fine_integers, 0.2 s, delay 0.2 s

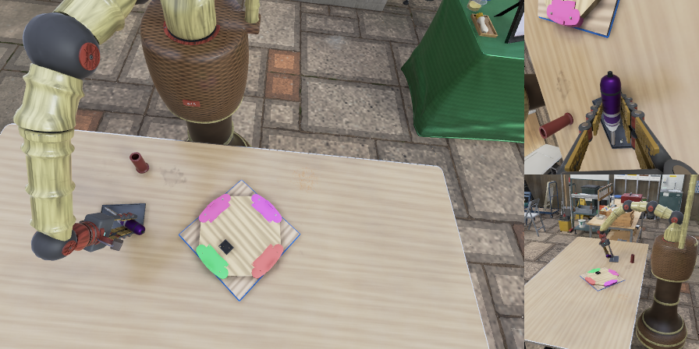R 631 -143 59, -43 16 -89, 86 -24 -45, 34. Base. Camera 858 241 959, -45 4 -89, -7 99 8
63101,-14250,5925,-21727,-16382,3540,3363,0,0,0

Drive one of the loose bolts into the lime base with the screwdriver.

63627,-13173,6396,-21731,-16382,3563,2047,0,3,1
